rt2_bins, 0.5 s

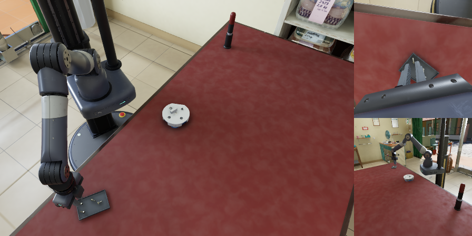R 548 -265 47, 0 0 -100, -72 69 0, 15. Base. Camera 1037 -154 966, -52 34 -78, 54 84 0

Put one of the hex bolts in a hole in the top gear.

0 126 128 126 128 128 107 221 128 128 128
